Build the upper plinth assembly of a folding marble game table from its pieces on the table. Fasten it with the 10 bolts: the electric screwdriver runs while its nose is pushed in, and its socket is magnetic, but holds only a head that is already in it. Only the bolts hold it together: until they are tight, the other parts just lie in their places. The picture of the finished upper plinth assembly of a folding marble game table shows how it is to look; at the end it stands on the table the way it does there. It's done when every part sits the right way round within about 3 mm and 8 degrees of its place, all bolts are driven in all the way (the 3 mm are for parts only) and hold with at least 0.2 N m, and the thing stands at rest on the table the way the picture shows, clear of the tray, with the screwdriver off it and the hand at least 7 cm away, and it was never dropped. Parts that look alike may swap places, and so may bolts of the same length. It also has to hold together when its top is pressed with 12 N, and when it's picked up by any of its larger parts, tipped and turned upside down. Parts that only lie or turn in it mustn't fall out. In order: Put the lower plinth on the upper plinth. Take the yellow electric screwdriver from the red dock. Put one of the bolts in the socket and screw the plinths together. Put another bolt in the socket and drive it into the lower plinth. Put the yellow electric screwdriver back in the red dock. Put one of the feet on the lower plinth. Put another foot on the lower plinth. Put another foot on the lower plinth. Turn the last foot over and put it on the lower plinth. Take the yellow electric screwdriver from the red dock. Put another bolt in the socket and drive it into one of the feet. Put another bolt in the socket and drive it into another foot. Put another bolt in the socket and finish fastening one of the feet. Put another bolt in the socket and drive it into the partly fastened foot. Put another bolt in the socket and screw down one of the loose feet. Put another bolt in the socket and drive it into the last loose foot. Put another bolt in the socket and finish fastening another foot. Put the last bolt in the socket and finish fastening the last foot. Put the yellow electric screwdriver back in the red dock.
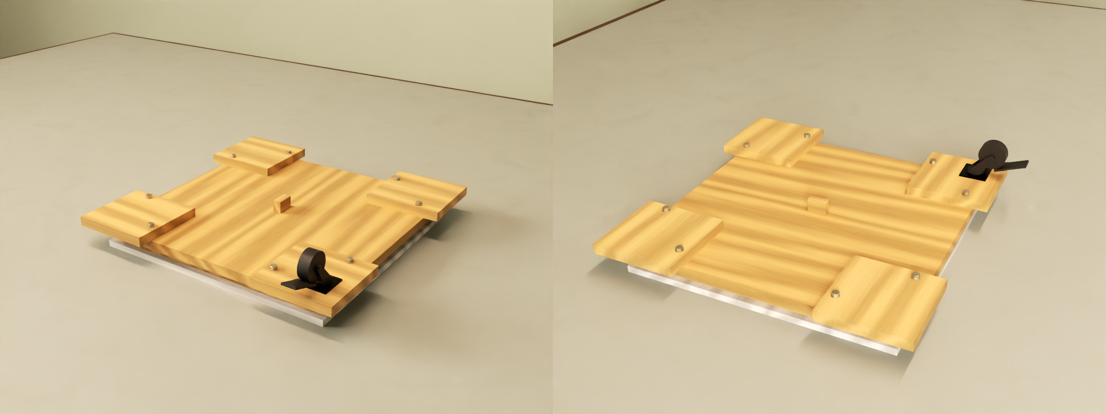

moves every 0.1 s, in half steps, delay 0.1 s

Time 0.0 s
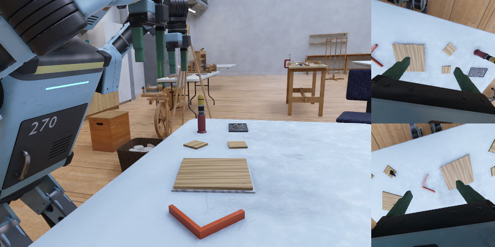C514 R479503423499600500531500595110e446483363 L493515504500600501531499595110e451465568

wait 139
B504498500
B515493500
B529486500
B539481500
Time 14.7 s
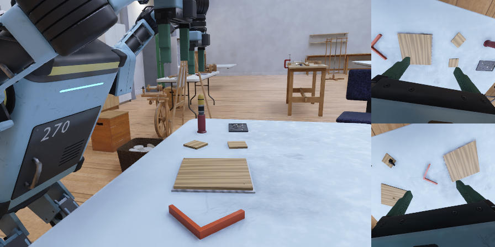C514 R495503407499600500531500595110e461483349 L509516488500600501531499595110e465465554

hold
hold
hold
hold
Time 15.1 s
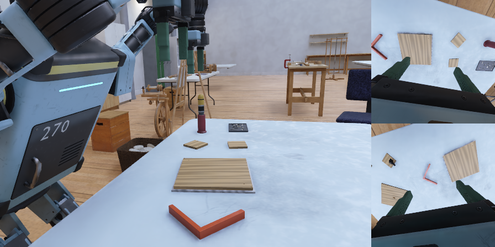C514 R494502409499600500531500595110e462483348 L508515489500600501531499595110e466465553

hold
hold
hold
hold
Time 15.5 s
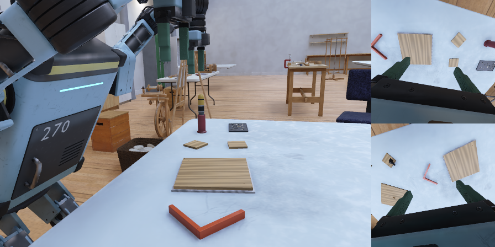C514 R494502408499600500531500595110e462483348 L508515489500600501531499595110e466465553

hold
hold
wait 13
R501502496500502500500
R502508484500508500500e488490482
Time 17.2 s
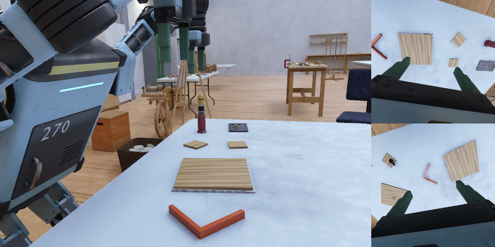C514 R494503408499600500531500595110e462483348 L509515489500600501531499595110e466465553

R505518468500516500500e477482464
R505528450500526500500e465480451
R508540432500534500500e456484439
R508548416500542500500
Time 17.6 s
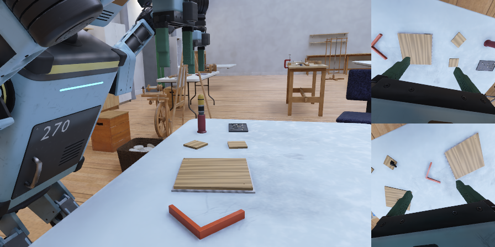C514 R495506402499600500542501591110e457480341 L509515489500600501531499595110e466465553

R509550410500546500460e462516430
R511554407500546500460
R511552407500548500460
R511554407500548500460
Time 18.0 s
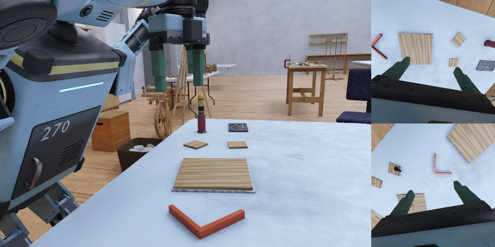C514 R497517383499600500569501572092e449482327 L509515489500600501531499595110e466465553

R511552409500546500463
R513552411500546500500
R513552411500548500500e463526460
R511554409500548500500
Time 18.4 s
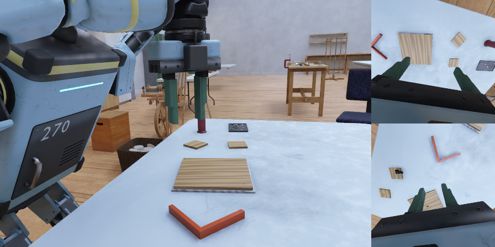C514 R499529364499600501590501544040e442490316 L508515489500600501531499595110e466465553

R509554406500548500500
R509552406498548500500
R511554407498548500500
R511552409500546500500
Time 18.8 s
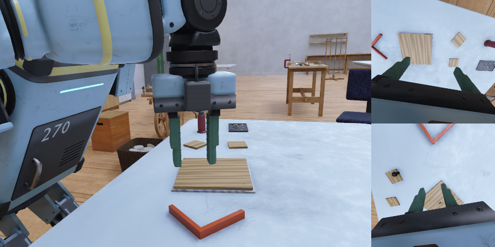C514 R501540344499600501600501509040e434496308 L508515489500600501531499595110e466466553

R509554408500546500500e477522480
R507554408498546500500 Le500496500
R509556408498548498500e486520488
R509562408500548500500
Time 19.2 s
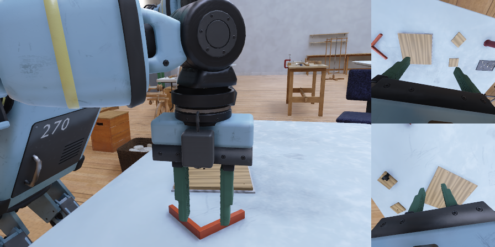C514 R504551324499600501597501474040e430502304 L509515489500600501531499595110e466464553

R515548409500546498500
R511560409500548500500
R510554415498546500500
R509544424498538500500
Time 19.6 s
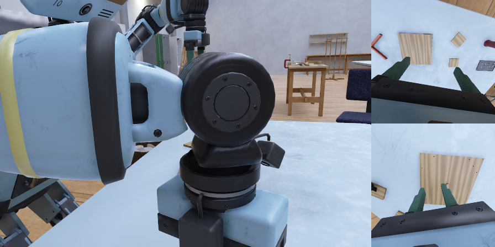C514 R506564304499600502581502441040e429507304 L508515489500600501531499595110e466464553

R506534440498530500500
R506522460500522498500
R503514478500512498500
R503506490498504500500
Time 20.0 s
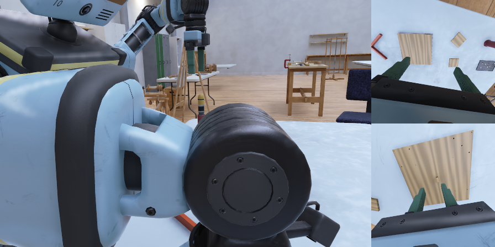C514 R507572291499600501565502424040e432512305 L509515489500600501531499595110e466464553

hold
R500500500500500500500
hold
hold
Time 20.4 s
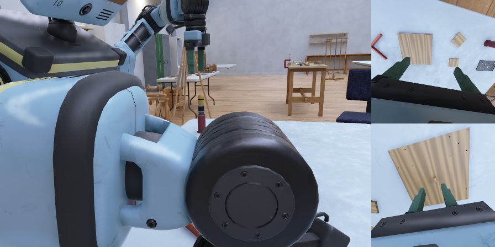C514 R508573290500600501563501422040e433512305 L509515489500600501531499595110e466464553

hold
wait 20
R500504500500500500486
R500512500
R500524498
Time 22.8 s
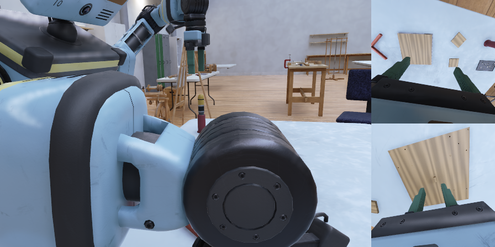C514 R507573290500600501563501422036e433512305 L508515489500600501531499595110e466464553

R501538494
R501550492
R503558492
R503556494
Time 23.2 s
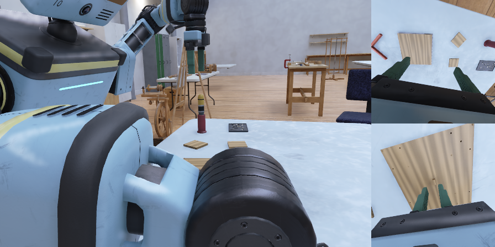C514 R508581289500600501563501422026e434516306 L508515489500600501531499595110e466464553

R502546498
R500532500
R500522502
R502512500
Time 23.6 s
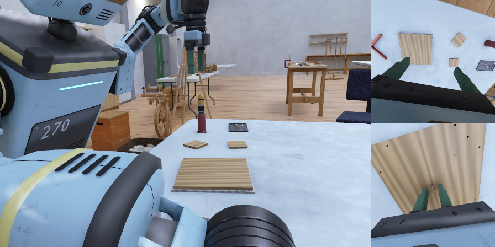C514 R508591288500600501563501422026e436521307 L509515489500600501531499595110e466464553

R502504500
hold
R498500500498500500474
hold
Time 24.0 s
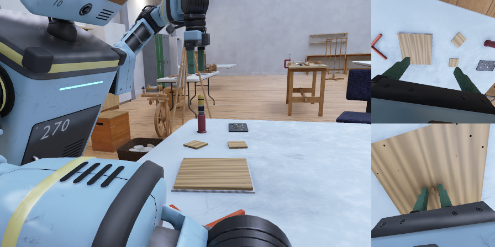C514 R508592288500600501563501422026e436521308 L509515489500600501531499595110e466464553

R500500500
hold
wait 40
R502494500
R502486500
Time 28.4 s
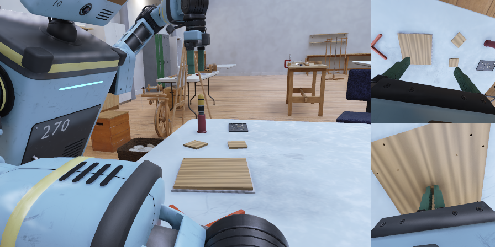C514 R508592288500600500563500422007e436521308 L508515489500600501531499595110e466464553

R500472502500496500500
R497460504500490500500
R497456510500480500500
R494460515500468500500
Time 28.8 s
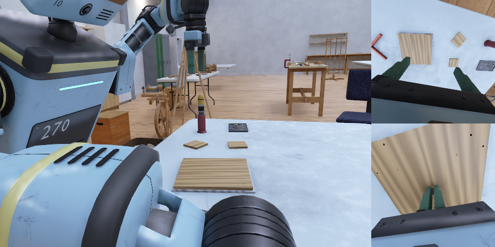C514 R508587289500600500566500425007e435519307 L509515489500600501531499595110e466464553

R493468521500452500500e487478490
R492478527500438500500
R492484531502432500500
R492486531502430502500
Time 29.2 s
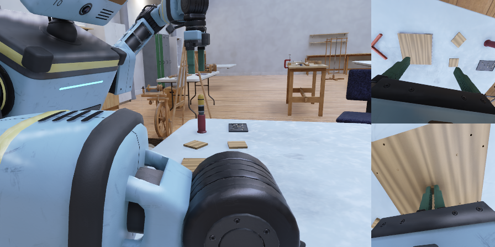C514 R507581293500600500588500452007e431515305 L509515489500600501531499595110e466464553

R492486531500430502500
R493488533500430500500
R491488533500430500500
R491488533500430500500
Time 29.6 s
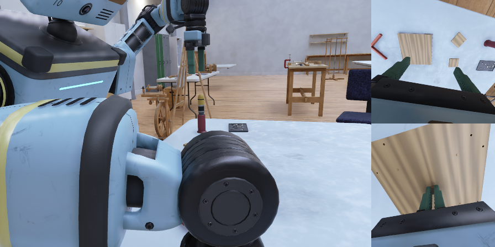C514 R505578300499600501600501503007e429514303 L509515489500600501531499595110e466464553

R489488533500432500500e493488495
R491486533500430502500
R491484533500430502500
R493486533502430500500
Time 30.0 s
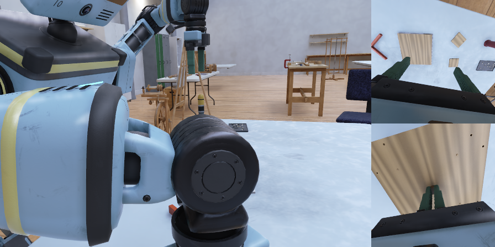C514 R503576307499600500585501553007e427512302 L509515489500600501531499595110e466465553

R491488533502430500500
R492490531500430500500
R492490529500436500500
R492492525500446500500
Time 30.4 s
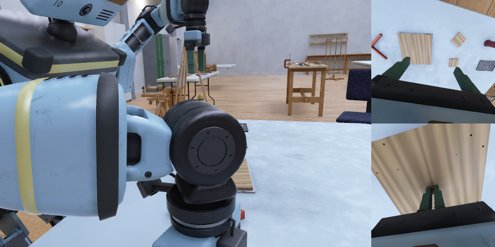C514 R501574314499600501546500589007e426512302 L509515489500600501531499595110e466465553

R495492518500460500500
R496494512500474500500e500492500
R499496508500486500500
hold
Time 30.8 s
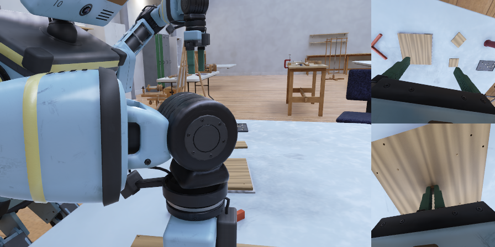C514 R500573318499600500515500599007e426511301 L509515489500600501531499595110e466465553

hold
R498498500500500500500
hold
hold
B500502500
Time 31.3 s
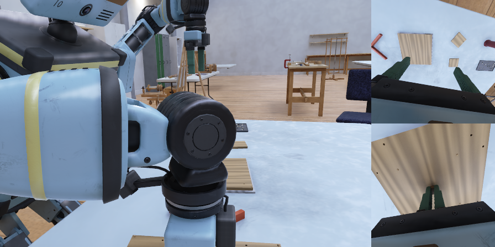C514 R500573318499600500513500599007e426511301 L509515489500600501531499595110e466465553

B499505500
B499509500
R502496502 B499513500
B499518500
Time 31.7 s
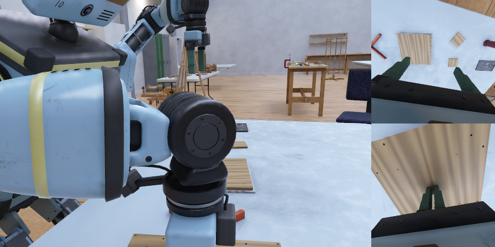C514 R500573320499600500513500599007e426511303 L509515491500600501531499595110e467465555

B498522500
B497525500
B497527500
B497530500
